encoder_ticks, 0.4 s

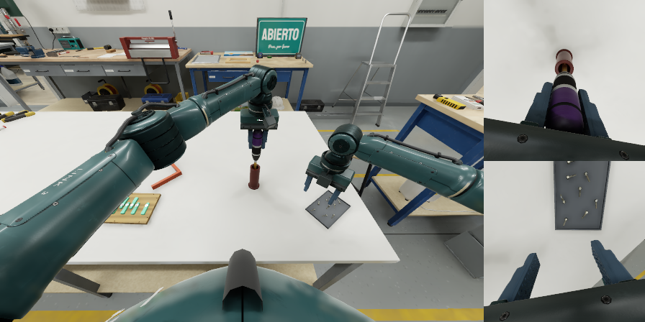R joints 66 53 -73 105 76 -92 -90, 443 -246 116, -1 0 -100, -64 -77 1, 69. L joints 88 -11 -75 36 76 -97 46, 574 -50 215, 1 0 -100, 0 100 0, 32. Torso joints 379. Base. Head 0 42. Camera 113 0 554, 74 0 -67, 0 -100 0
2804,2648,1222,3247,2917,997,1027,69,3049,1925,1192,2461,2918,942,2571,32,379,0,0,2048,2050,2526

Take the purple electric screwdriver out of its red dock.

2771,2663,1250,3232,2901,1002,1438,110,3107,1904,1222,2417,2927,895,2551,0,381,0,0,2048,2050,2526
